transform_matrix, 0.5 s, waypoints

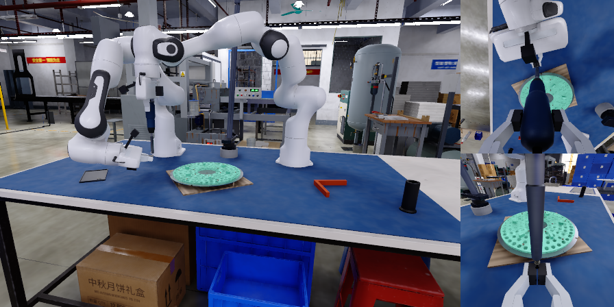R 493 -209 103, -46 87 -17, 88 47 0, 2. L 486 -200 300, 1 0 -100, -97 -25 -1, 36. Camera 1406 326 380, -95 -21 -24, -22 97 1
right matrix: -0.078 0.883 -0.463 0.493 0.150 0.470 0.870 -0.209 0.986 -0.001 -0.169 0.103; gripper: 0.002
left matrix: 0.250 -0.968 0.007 0.486 -0.968 -0.250 -0.002 -0.200 0.004 -0.006 -1.000 0.300; gripper: 0.036

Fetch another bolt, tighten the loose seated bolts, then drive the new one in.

right matrix: -0.078 0.883 -0.463 0.493 0.150 0.470 0.870 -0.209 0.986 -0.002 -0.169 0.103; gripper: 0.000
left matrix: 0.250 -0.968 0.007 0.486 -0.968 -0.250 -0.003 -0.201 0.004 -0.006 -1.000 0.292; gripper: 0.027
